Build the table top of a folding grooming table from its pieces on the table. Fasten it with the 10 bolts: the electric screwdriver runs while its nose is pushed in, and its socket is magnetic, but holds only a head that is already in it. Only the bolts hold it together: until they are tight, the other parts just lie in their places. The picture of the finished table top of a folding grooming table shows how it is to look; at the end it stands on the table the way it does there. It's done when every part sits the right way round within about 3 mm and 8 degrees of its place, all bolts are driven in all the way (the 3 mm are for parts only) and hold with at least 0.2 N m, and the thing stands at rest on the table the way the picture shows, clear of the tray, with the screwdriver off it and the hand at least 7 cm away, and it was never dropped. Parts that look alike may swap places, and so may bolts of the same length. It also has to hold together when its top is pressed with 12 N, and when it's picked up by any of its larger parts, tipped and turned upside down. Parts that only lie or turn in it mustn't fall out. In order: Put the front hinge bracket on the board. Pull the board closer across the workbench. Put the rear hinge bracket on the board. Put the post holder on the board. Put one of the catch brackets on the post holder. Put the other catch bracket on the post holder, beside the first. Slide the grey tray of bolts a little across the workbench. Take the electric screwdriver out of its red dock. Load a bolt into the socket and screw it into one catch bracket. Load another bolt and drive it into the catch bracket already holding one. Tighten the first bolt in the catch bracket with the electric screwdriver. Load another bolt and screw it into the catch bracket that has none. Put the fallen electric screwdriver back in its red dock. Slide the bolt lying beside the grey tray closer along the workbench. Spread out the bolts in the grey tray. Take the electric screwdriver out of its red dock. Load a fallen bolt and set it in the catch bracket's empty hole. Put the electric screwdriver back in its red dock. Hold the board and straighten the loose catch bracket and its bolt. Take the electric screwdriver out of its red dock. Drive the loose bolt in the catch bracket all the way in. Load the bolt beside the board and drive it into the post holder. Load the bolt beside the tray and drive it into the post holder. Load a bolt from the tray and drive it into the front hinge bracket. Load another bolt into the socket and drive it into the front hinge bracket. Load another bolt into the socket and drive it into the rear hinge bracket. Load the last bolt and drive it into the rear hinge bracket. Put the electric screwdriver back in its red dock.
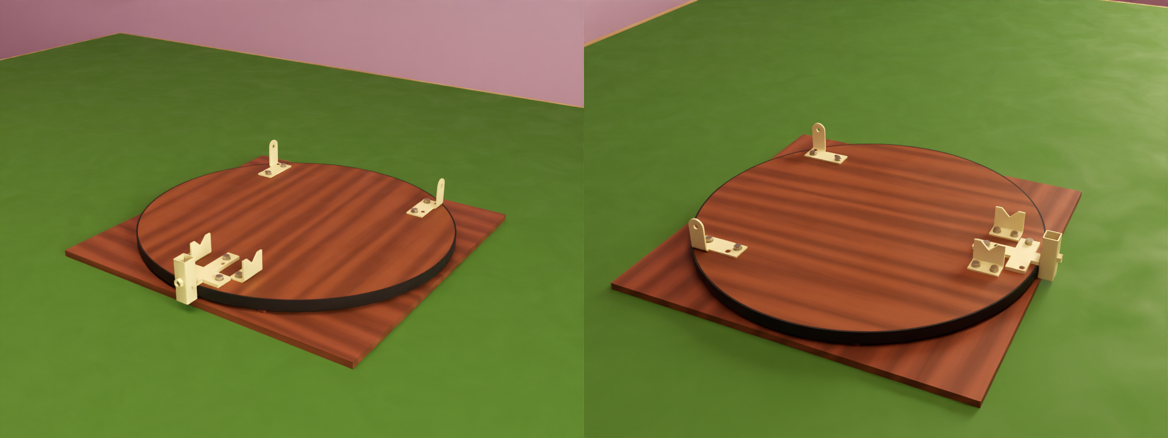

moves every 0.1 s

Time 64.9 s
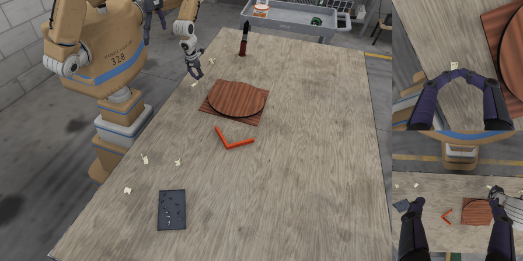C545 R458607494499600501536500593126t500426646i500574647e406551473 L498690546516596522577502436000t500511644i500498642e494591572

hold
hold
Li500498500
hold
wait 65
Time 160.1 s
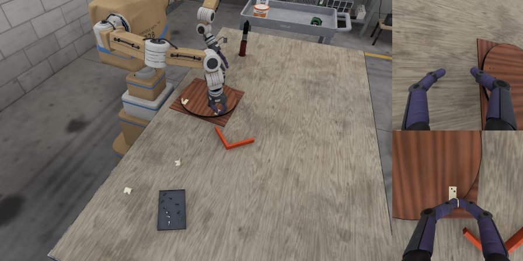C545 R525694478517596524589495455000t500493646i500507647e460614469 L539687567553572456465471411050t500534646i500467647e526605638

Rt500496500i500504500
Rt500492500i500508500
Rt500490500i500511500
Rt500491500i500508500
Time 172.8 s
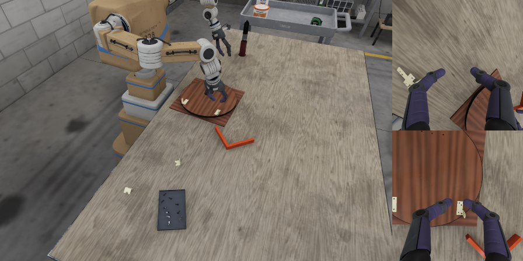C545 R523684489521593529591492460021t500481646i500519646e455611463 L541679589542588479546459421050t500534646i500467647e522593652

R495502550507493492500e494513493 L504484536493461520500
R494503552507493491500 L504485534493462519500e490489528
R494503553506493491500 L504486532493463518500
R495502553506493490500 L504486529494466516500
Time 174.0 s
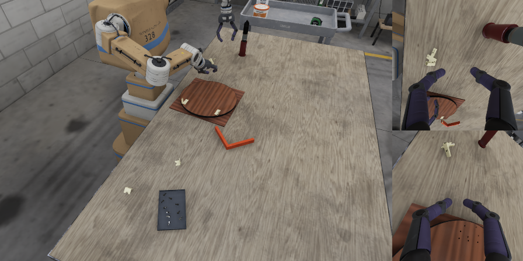C545 R518689557542569559590462480021t500481646i500519646e459634471 L543668615510599486599491509050t500534646i500467647e515589673

R495502551505495489500
R495503550505496489500
R496503549504496489500e507523528
R496502546504496489500
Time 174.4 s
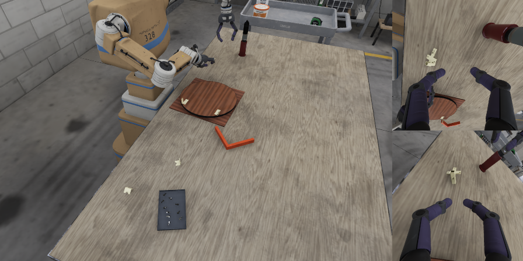C545 R516690582548556568584448483021t500481646i500519646e463644483 L543668615510599487599491509050t500534646i500467647e515589673

R496502541504497490500
R497502530503498493500e502513521
R498502520502499495500
R498500509501499497500
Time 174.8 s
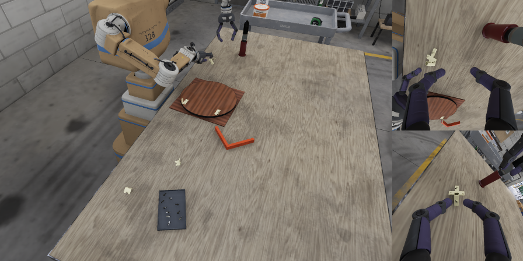C545 R515691596551548572579441484021t500481646i500519646e463651492 L543668615510599487599491509050t500534646i500467647e515589673

R499499502
hold
hold
hold
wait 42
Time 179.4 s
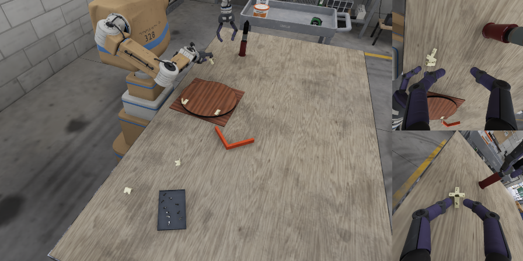C545 R515692597551547572578440484021t500481646i500519646e463651493 L543668615510599487599491509050t500534646i500467647e515589673

R500500501
R502503503
R504506505
R506507506
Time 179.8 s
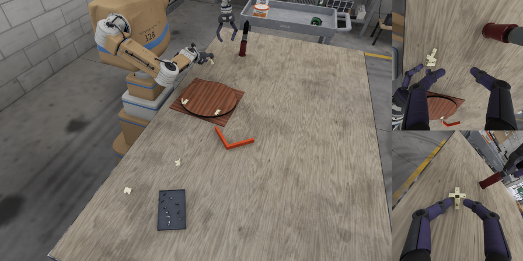C545 R517694599551547572578440484021t500481646i500519646e464652495 L543668615510599487599491509050t500534646i500467647e515589673

R506506507
R504504506
R503502505
R502501504
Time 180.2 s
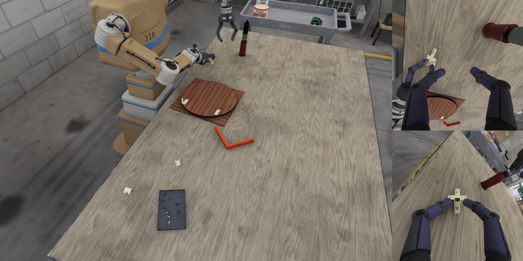C545 R519696602551547572578440484021t500481646i500519646e464653499 L543668615510599487599491509050t500534646i500467647e515589673

R501501502
hold
hold
Rt500504500i500495500
hold
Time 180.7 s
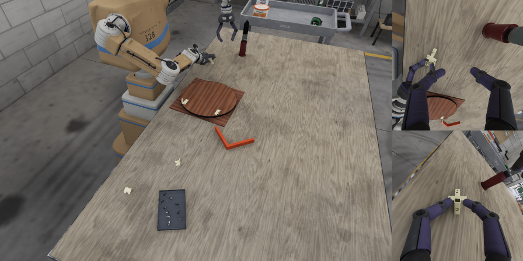C545 R520696602551547572578440484017t500483646i500517647e464653500 L543668615510599487599491509050t500534646i500467647e515589673

hold
Rt500504500i500495500
Rt500504500i500495500
Ri500495500
Rt500501500i500497499
Rt500505498i500491496
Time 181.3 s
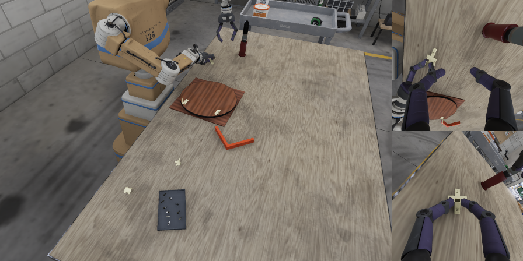C545 R520696602551547572578440484009t500486646i500512647e464653500 L543668615510599487599491509050t500534646i500467647e515589673

Rt500509496i500485493
Rt500510495i500485492
Rt500511495i500484493
hold
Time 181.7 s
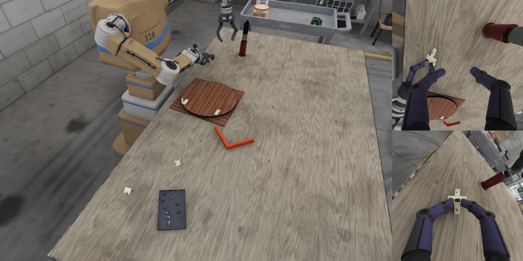C545 R520696602551547572578440484006t500487645i500511646e464653500 L543668615510599487599491509050t500534646i500467647e515589673

hold
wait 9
R499497500 L498497497500501500500t500491500i500509500
R498493499499499499500 L497495491499504501500t500487500i500512500
R498488497498498498500 L495492482498507503500t500487500i500513500
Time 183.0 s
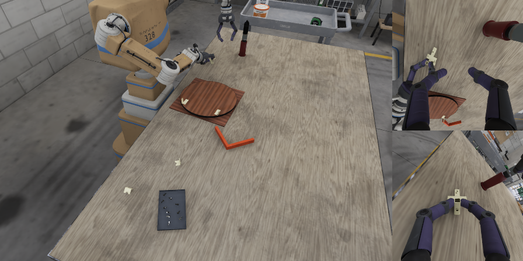C545 R520695602551547572578439485007t500487645i500511646e464653499 L543668613509599486599492507037t500527646i500473647e515588672

R498483492495497496500 L491489472498511504500t500495498i500507498
R498478486491494493500e509475488 L488485464497515505500t500487495i500519493
R498477478485489488500 L487484459496518506500t500481492i500528488
R497478471479485484500 L486485456495519506500t500483494i500523490
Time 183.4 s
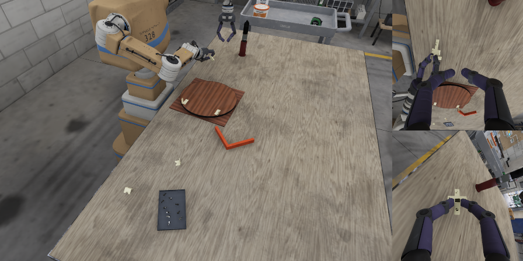C545 R519687596550551570571429501007t500487645i500511646e468643494 L539662598498598481599499486002t500511642i500493641e518585661

R496479466475481482500e508452480 L485487454493520506500t500508504i500489505e504495466
R496478463472478480500 L485489452492520506500
R496480461472477480500 L485494451492520505500
R496483463473476482500 L486499452491520505500
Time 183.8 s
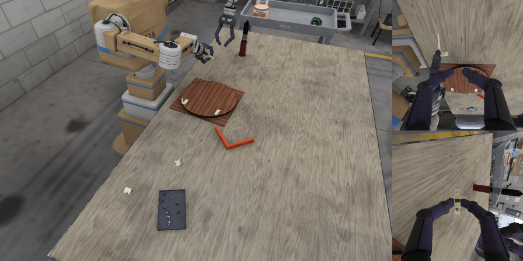C545 R518679581547562563540422548007t500487645i500511646e469623485 L533659577483595474590504457017t500518646i500484646e519584646

R496485463472474482500 L485502452490519505500
R497487462472473483500e492458489 L484505454490518504500
R497491462473472484500 L486507461491515503500
R496495463473471485500 L488508469493511502500
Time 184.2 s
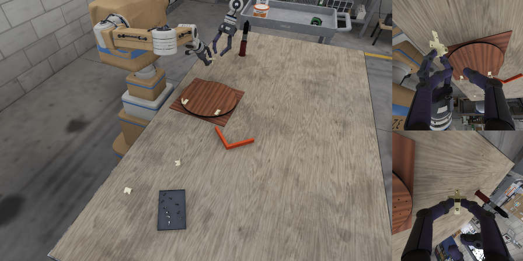C545 R517674567543572554501440580007t500487645i500511646e466606479 L528660559470590469576503435020t500519646i500482646e520589630

R497498462473470486500 L490510476495507501500
R497499464475470488500e491476495 L492510485497503501500
R497498466477471490500 L494507493498501500500
R496498471480475491500 L496503497
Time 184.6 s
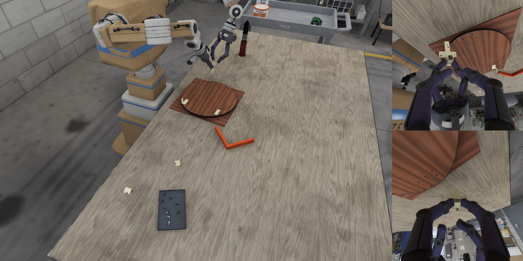C545 R516674548537583541448482583007t500487645i500511646e461595476 L524665549465587466569500428020t500519646i500482646e520593624

R497499478485480494500 L497502500
R498498486490487496500
R499498494495494498500
hold
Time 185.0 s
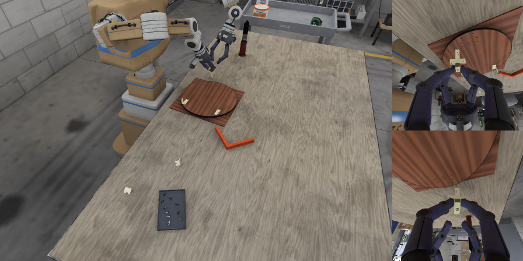C545 R515674541535587535431499572007t500487645i500511646e460591475 L523666549465587466569500428020t500519646i500482646e520593624

R499499500499500500500
hold
hold
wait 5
Ri500485494
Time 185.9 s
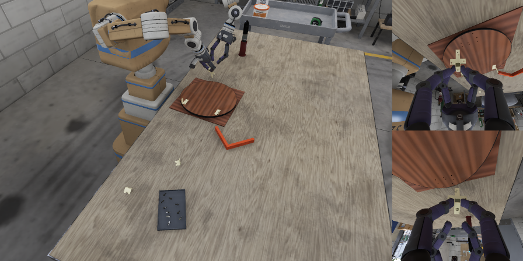C545 R515674541535587534430499572007t500487645i500511646e460591476 L523666549465587466569500428020t500519646i500482646e520593624

hold
hold
Ri500485493
hold
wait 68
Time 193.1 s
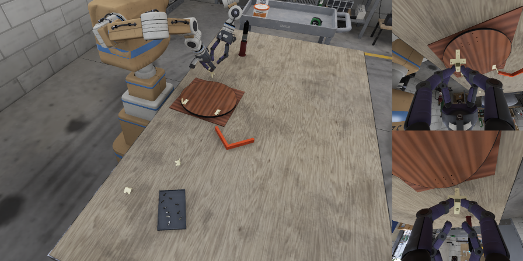C545 R515674541535587534430499572006t500487645i500511646e460591476 L523666549465587466569500428020t500519646i500482646e520593624

L498502500499501501500
L496506498498501501500
L495509497498501501500
L494510497498501501500
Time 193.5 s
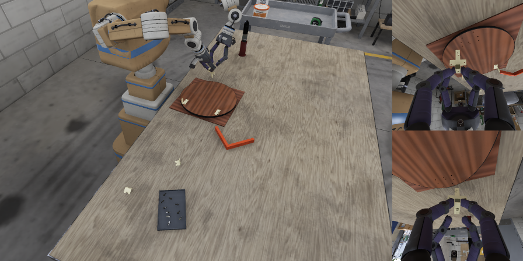C545 R515674541535587534430499572006t500487645i500511646e460591476 L522669548463586465568499427020t500519646i500482646e521596624

L493510497
L494508497
L495506498
L497503499
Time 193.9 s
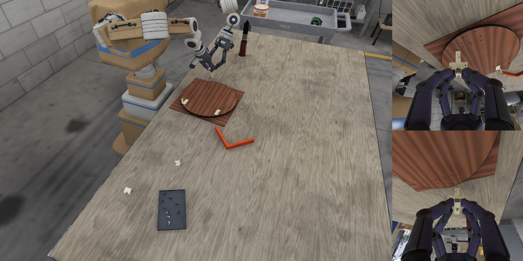C545 R515674541535587534430499572006t500487645i500511646e460591476 L520673547463586464568499427020t500519646i500482646e521599623

L498501500
hold
Lt500498500i500502500
Lt500495500i500504500
hold
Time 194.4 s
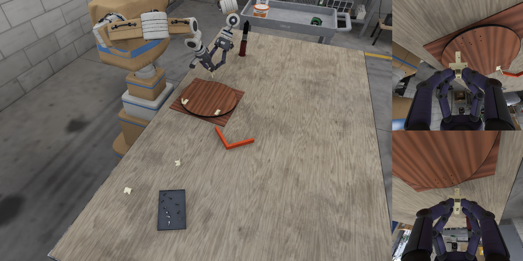C545 R515674541535587534430499572006t500487645i500511646e460591476 L520673546463586464568499427017t500517646i500483646e522599623

Lt500495500i500504500
Lt500495500i500504500
Lt500501500i500504500
Lt500501499i500505500
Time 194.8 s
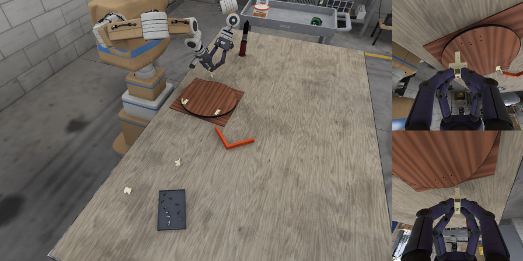C545 R515674541535587535430499572007t500487645i500511646e460591476 L520673546463586464568499427010t500513647i500487647e522599623

Lt500495498i500504498
Lt500489496i500508496
Lt500486495i500513494
Li500514493
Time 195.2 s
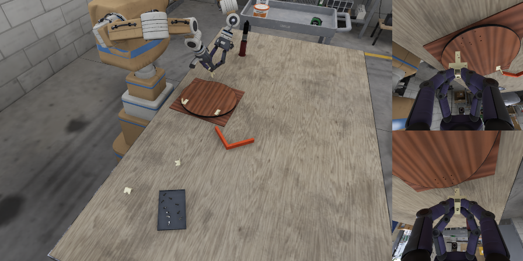C545 R515674541535587535430499572007t500488645i500511646e460591476 L520673546463586464568499427007t500512646i500488646e522599623

Li500515493
Rt500510496
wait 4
Rt500506498i500490496
Rt500501500i500498500
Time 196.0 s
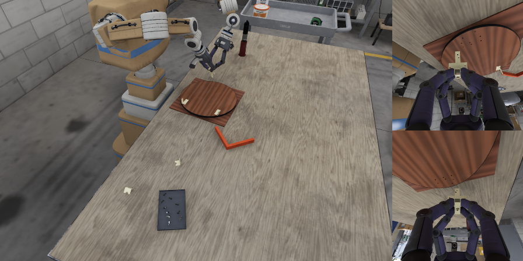C545 R515674541535587535430499572007t500488645i500511646e460591476 L520673546463586464568499427007t500512646i500489646e522599623

Rt500498500i500502500
Rt500496500i500504500
Rt500494499i500506499
Rt500496500i500506499
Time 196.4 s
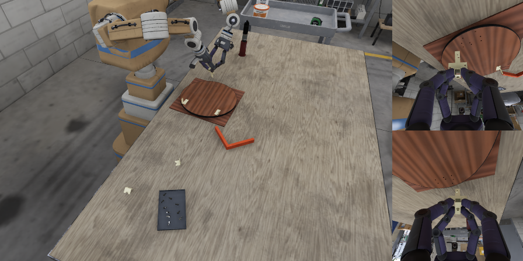C545 R515674541535587534430499572013t500485646i500514647e460591476 L520673546463586464568499427007t500512646i500488646e522599623

Ri500504500
Rt500499501
hold
hold
hold
hold
hold
hold
hold
hold
hold
hold
hold
hold
hold
hold
hold
hold
hold
hold
hold
hold
hold
Lt500490496
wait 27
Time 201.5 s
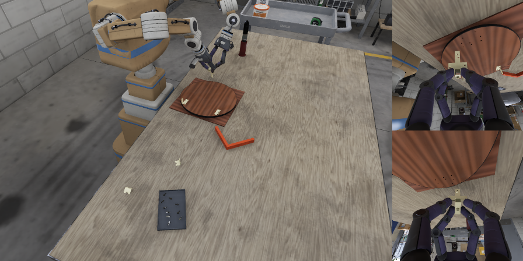C545 R515674541535587534430499572022t500481646i500519647e460591476 L520673546463586464568499427007t500512646i500488646e522599623

R498496500
R496493499
R494487496
R492482494 L498499500500500501500
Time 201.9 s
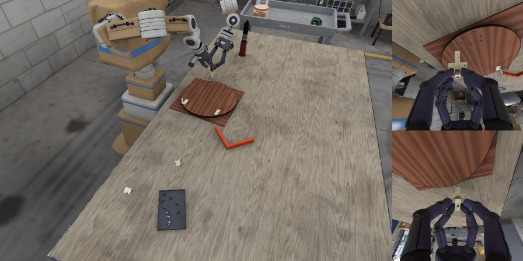C545 R514671540535587534431500572022t500481646i500519647e458589474 L520673547463586464568499427007t500512646i500488646e522599623

R490478493e486486493 L499499500501498501500
R489476491 L500499500502495502500
R491480493 L501499501504488505500
R494486496 L501501501506481508500
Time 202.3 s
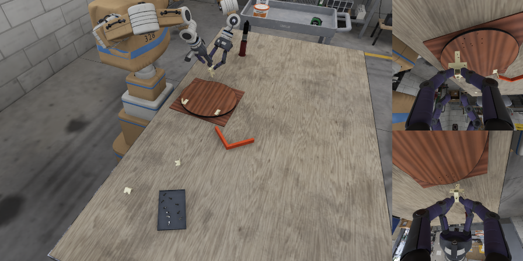C545 R510663537535587534431500572022t500481646i500519647e452584471 L521673546462585463574504433007t500512646i500488646e522601623

R497493499 L503503502509473512500
R498497501 L504503503512467515500
L504503503513464517500
L504504502514461519500
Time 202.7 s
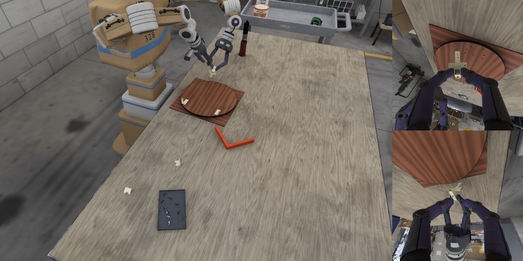C545 R510661536535587534430499572022t500481646i500519647e451583471 L522675547462583459592530476007t500512646i500488646e524606626

L504505502514460520500
L503505502514461520500
L503504502514462520500
L504504502513463520500e502512505
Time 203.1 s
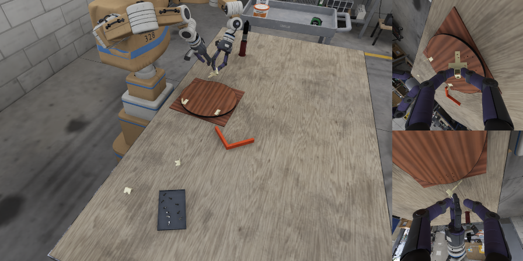C545 R510661536535587534430499572022t500481646i500519647e451583471 L525678547463580453569557544007t500512646i500489646e525614629

L504504502513462521500
L504504501513462521500
L503504501513464521500
L503504502513464522500i500515493
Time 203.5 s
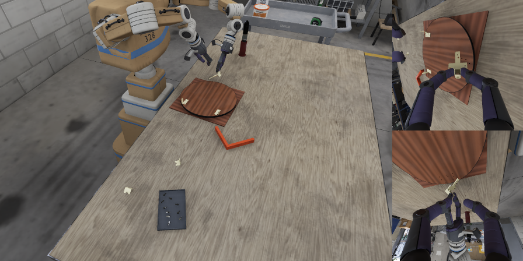C545 R510661536535587534430499572022t500481646i500519647e451583471 L527680547465578448513559580007t500512646i500489646e526620632

L503504502512464522500
L503503501512463523500
L503503501512463523500
L503504501511464523500
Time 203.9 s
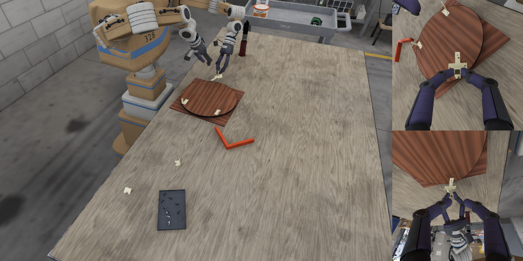C545 R510661536535587534430499572022t500481646i500519647e451583471 L529682547469576444450537578007t500512646i500489646e525627634

L503505502511466522500e499508504
L504505502510469521500
L502507501508475517500
L501511501506481513500
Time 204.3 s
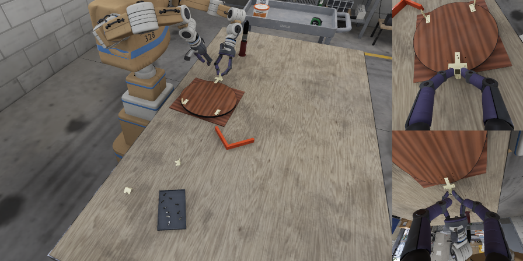C545 R510661536535587534430499572022t500481646i500519647e451583471 L531686548471575441415508551007t500512646i500489646e525631635

L500510500503488508500
L499507500501494503500
hold
L499500501500500500500
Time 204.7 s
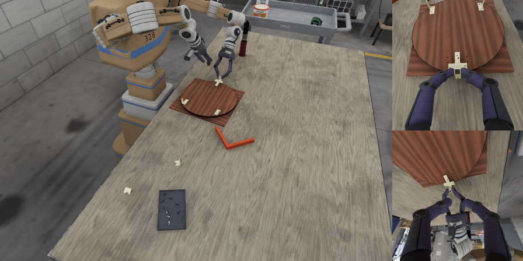C545 R510661536535587534430499572022t500481646i500519647e451583471 L532689548472575440410502544007t500512646i500489646e524635636

hold
hold
L498498500
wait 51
L499499501499500500500
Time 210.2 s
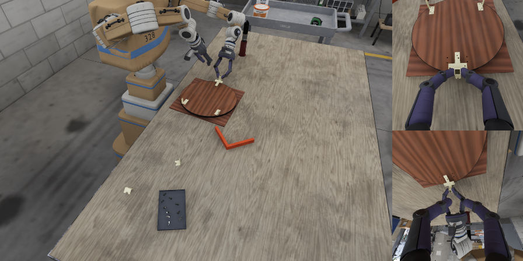C545 R510661536535587534430499572022t500481646i500519647e451583471 L532689548472575440410502544007t500512646i500489646e524635636

L499500501497500502500
L500501502495500503500
L499503502
L499504501
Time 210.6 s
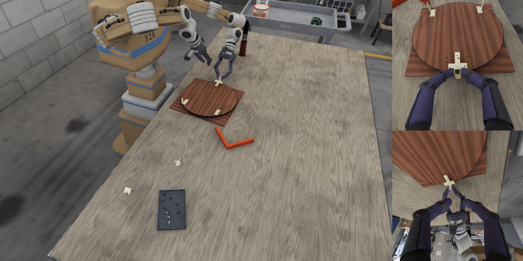C545 R510661536535587534430499572022t500481646i500519647e451583471 L532690548470571437410502544007t500512646i500489646e524637638

L498503499
L498501499
L499501500
L499502500
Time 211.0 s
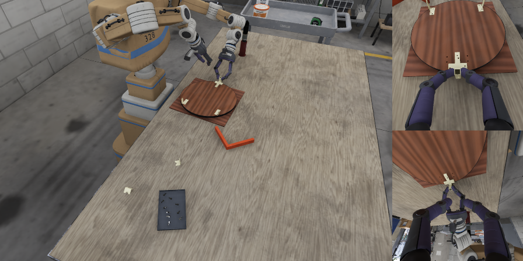C545 R510661536535587534430499572022t500481646i500519647e451583471 L532692548470571437410502544007t500512646i500489646e523638637

L498503500
L498502500e500498499
hold
L499499500
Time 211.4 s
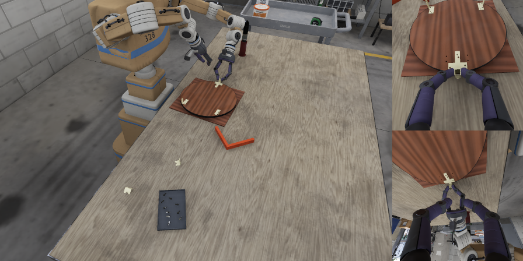C545 R510661536535587534430499572022t500481646i500519647e451583471 L532693548470571437410502544006t500512646i500489646e523637637

hold
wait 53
Lt500491497i500512495
Lt500496499i500505498
Lt500501500i500499500
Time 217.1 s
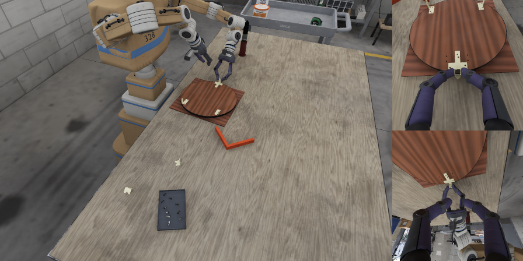C545 R510661536535587534430499572022t500481646i500519647e451583471 L532693548470571437410502544007t500512646i500489646e524637637

Lt500503500i500497500
Lt500504500i500495500
Lt500510499i500489500
Li500491501
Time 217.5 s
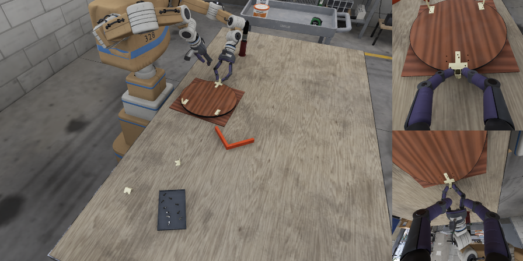C545 R510661536535587534430499572022t500481646i500519647e451583471 L532693547470571437410502544017t500518646i500484646e524637637

Lt500506500
hold
hold
Li500499500
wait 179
Rt500498501i500502501
Rt500486504i500514504
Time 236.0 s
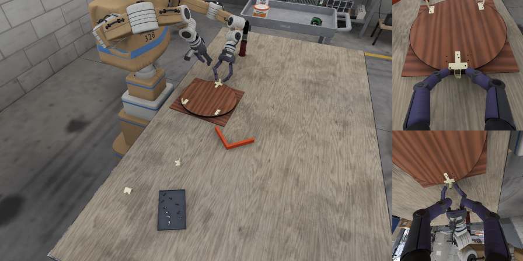C545 R510661536535587534430499572022t500480646i500519647e451583471 L532693547470571437410502544030t500524646i500477647e523637637

Rt500466505i500533505
Rt500456501i500546500
Rt500459496i500542496
Rt500476495
